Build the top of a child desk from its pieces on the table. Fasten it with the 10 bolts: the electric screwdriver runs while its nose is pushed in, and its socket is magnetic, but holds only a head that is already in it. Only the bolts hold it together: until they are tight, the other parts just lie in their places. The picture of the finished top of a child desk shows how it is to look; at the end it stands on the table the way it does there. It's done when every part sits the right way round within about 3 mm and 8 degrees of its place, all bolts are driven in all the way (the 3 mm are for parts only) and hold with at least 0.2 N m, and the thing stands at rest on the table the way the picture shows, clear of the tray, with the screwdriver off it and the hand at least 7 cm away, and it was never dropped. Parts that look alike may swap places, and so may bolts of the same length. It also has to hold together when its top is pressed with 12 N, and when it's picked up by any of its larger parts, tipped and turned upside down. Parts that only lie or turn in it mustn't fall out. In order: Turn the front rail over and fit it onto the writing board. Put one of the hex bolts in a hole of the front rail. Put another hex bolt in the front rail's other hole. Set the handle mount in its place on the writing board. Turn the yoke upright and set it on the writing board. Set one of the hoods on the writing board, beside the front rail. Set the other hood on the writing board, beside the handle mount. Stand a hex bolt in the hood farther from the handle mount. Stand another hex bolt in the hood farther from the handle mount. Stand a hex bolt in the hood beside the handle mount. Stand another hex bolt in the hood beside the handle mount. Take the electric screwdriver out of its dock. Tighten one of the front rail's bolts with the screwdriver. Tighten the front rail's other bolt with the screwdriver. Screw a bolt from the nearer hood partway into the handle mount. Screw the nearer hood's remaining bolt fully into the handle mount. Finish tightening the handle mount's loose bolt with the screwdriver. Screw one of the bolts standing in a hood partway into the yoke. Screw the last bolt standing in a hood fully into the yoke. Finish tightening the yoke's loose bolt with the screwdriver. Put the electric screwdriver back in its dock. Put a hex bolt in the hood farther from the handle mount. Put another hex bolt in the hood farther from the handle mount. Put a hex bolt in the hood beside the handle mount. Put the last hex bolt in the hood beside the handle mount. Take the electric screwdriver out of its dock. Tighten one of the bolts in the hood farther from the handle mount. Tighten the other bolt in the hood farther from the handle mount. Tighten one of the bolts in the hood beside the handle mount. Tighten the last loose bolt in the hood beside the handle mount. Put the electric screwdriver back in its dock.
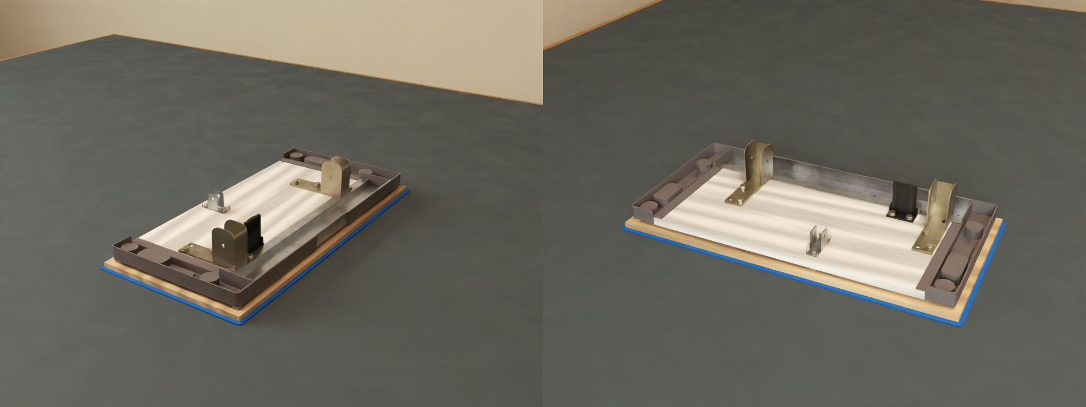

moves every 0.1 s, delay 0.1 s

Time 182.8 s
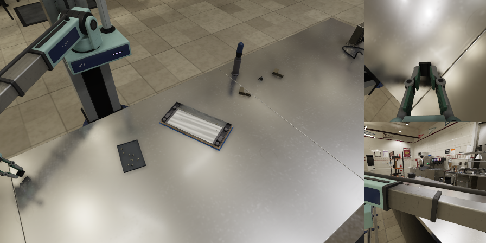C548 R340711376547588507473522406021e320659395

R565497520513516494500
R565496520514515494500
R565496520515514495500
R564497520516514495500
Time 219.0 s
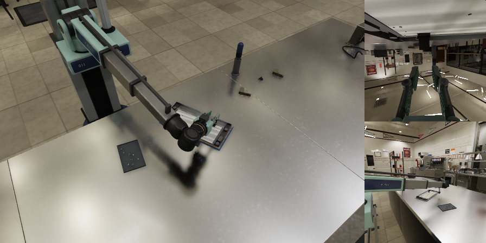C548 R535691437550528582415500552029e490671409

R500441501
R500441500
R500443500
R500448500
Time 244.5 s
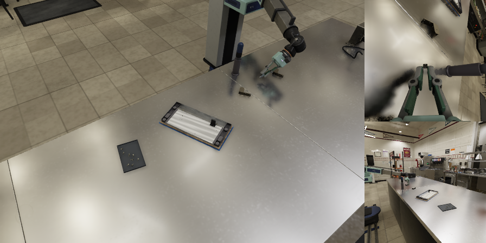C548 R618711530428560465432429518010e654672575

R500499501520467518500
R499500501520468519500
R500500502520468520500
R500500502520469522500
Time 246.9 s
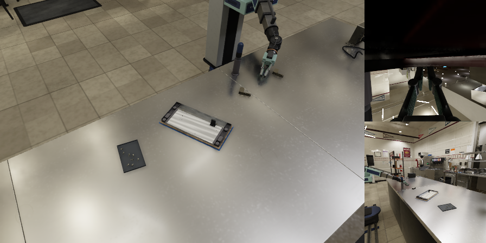C548 R617715533459537417590500456010e638686604

hold
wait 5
R500501500
R500504500
R500507500
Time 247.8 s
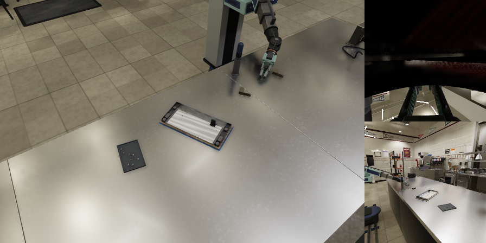C548 R617715533459537417590500456010e638686604

R500508500
R500507500
R500505500
R500500500
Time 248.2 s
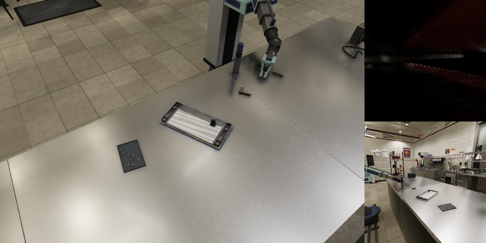C548 R617717533459537417590500456010e638688604

hold
hold
hold
hold
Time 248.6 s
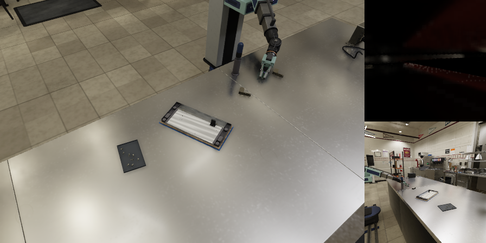C548 R617717533459537417590499456010e638688604

hold
hold
R500500500500500500514
R500500500500500500512
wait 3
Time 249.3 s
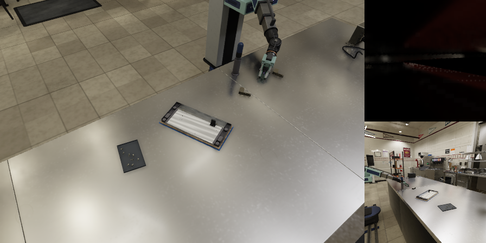C548 R617717533459537417590499456022e638688604

hold
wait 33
R500498500
R500496500
R500491500
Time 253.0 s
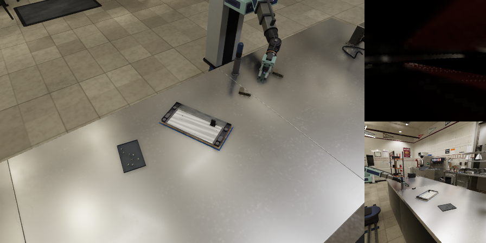C548 R617716533459537417590500456022e638687604

R500487500501501500500
R499483500505504498500
R498481499509506497500
R498481498516508494500
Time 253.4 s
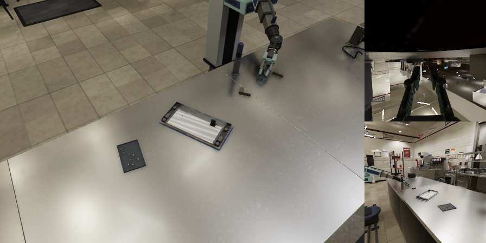C548 R616711533456543421587501451022e639681602

R498484498523510492500
R499490498530509488500
R499495498535507484505
R500500498537502480500
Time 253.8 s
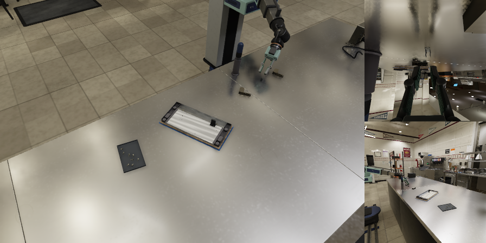C548 R615707532455568442582506444022e639665590

R501502498537497477500
R503503499532493477500
R502502499527492478500
R501501500520493482500
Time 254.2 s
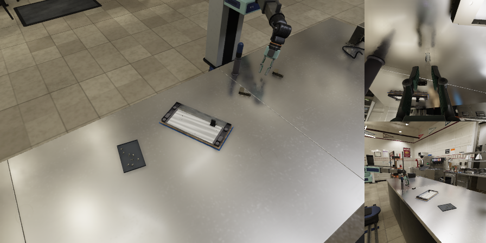C548 R616708532481595475587505452027e628653572

R500502499514494486497
R499502499508496491500
R500501500
hold
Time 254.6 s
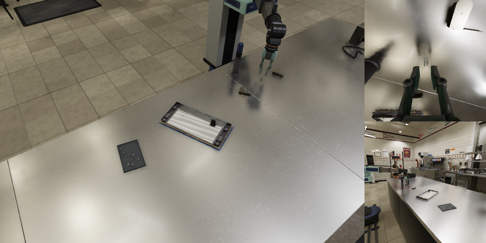C548 R616709532492598484590500456024e621652566

hold
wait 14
R500500499500500500503
R500503499500500500503
R500506498500500500503
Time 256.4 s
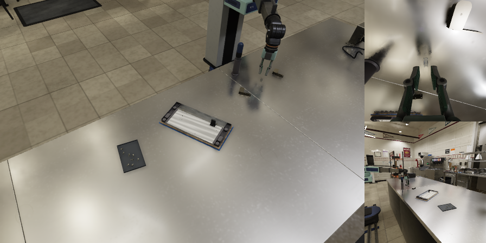C548 R616709532492598484590500456027e621652565

R500511498500499501495
R500515497
R500516497
R499515497
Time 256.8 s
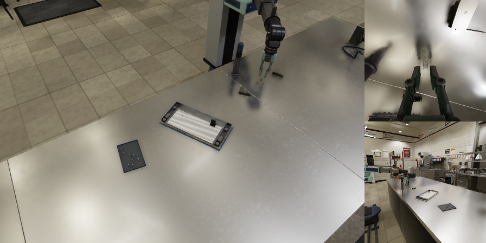C548 R616713531491598484590501456022e622656565

R499511498
R499508498
hold
hold
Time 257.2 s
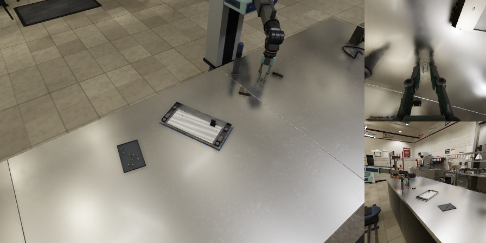C548 R615716530491598484590501457022e621658564

R500501500
R500500500500500500486
hold
hold
hold
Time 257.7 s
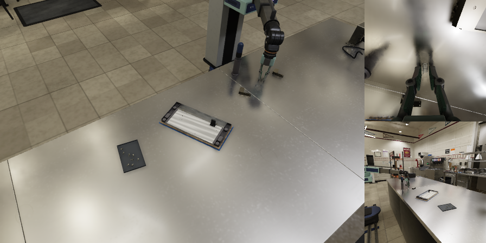C548 R615716530491598484590501457010e621658564

R500501500
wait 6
R500500500
R500498500
R500495500
R500494500
hold
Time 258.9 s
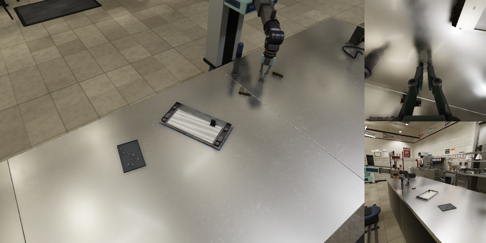C548 R615716530491598484590501457010e621657564

R500498500
hold
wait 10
R500499500
R500498500
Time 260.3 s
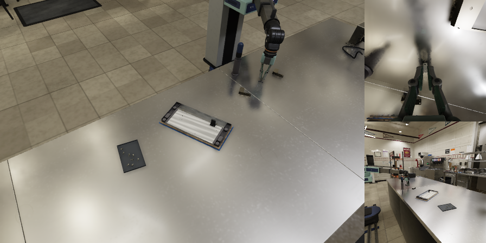C548 R615715530491598484590501457010e621657564

R500494500
R500488500
R500482501
R500478501
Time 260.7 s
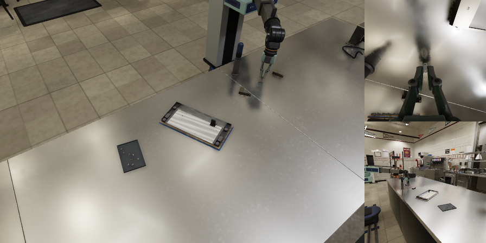C548 R615710530491598484590501457010e621654564

R500477501
R500480500
R500485500
R500492500
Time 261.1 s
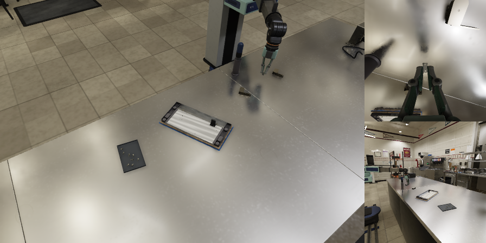C548 R615704530491598484590501457010e621648564

hold
hold
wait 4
B500496500
B501487500
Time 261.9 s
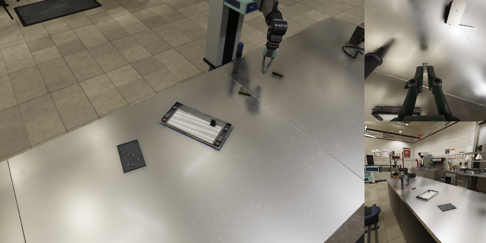C548 R615704530491598484590501457010e621647564

B501475500
B500463500
B501452499
B501444499
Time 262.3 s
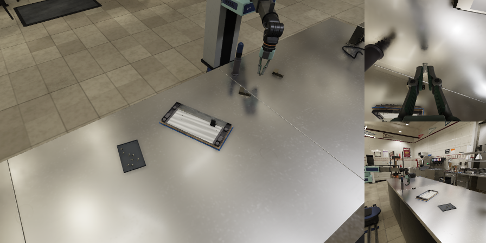C548 R606703524491598484590501456010e609647556

B501439500
B501436500
B501434499
B502435499
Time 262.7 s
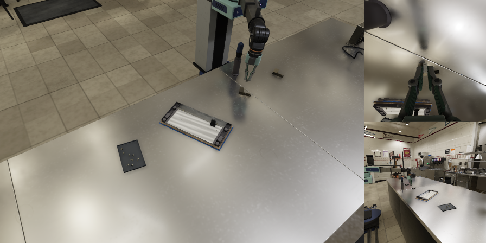C548 R583704509491598484590501456010e586647541

B501438500
B501444500
B501452500
B500462499
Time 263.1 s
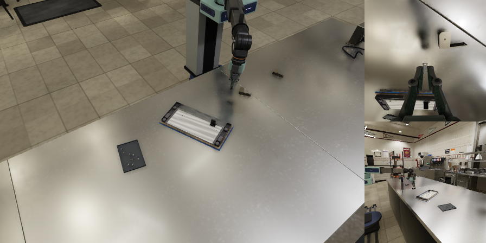C548 R561703494491598484590501456010e565647527

B501472500
B501484500
hold
hold
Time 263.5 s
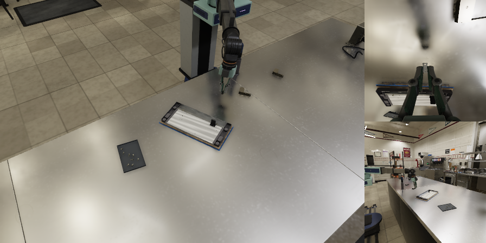C548 R552704488491598484590501456010e559647522

hold
hold
hold
hold
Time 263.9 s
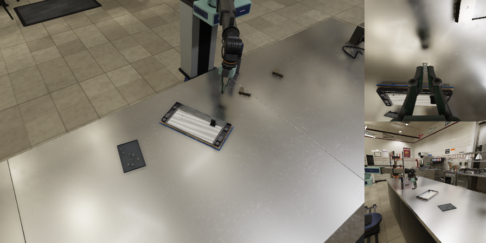C548 R553704489491598484590501456010e559647523

hold
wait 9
R498500497
R495500493
R490500486500501500500
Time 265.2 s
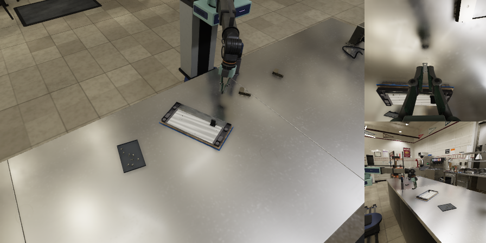C548 R552704488491598484590501456010e558647522

R486500478
R480500467500502500500
R474500458500502500500
R469500450499503500500
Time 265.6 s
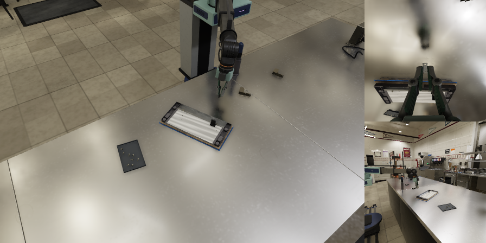C548 R546704478491598484589501455010e553647512

R467500446499503500500
R465499445499503500500
R466499445
R465499445499502500500
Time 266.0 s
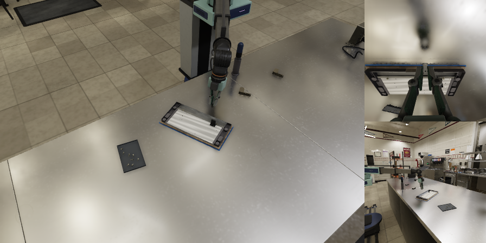C548 R533703458490598484587501452010e543647494

R465499446499502500500
R466500447499502501500
R468501449500502501500
R471504455500502501500
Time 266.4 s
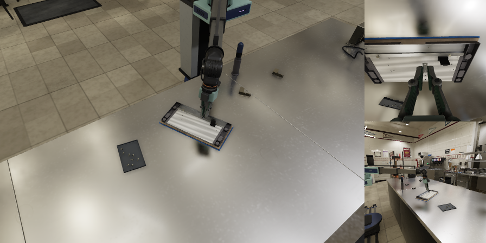C548 R523703442490598484586501450010e533647476

R476507462
R482509471499501500500
R487510480
R492510488
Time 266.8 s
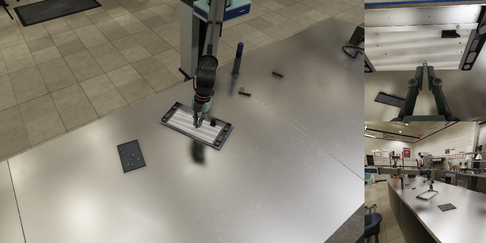C548 R517706431489598483586501448010e527650464

R496509495
R499507498
hold
hold
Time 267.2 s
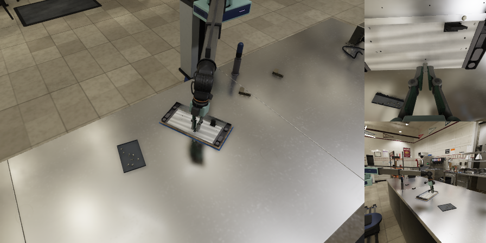C548 R516708429489598483586500448010e526652463

hold
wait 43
R500502500501500500500
R501505500502500500500
R501507501503500500500
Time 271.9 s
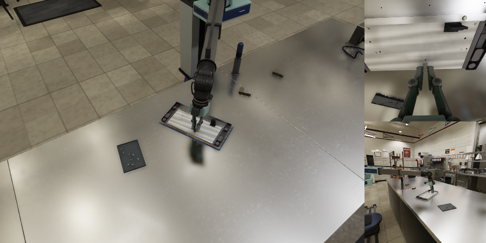C548 R516709429489598484586501448010e526653463

R501508501503500499500
R501505501
hold
hold
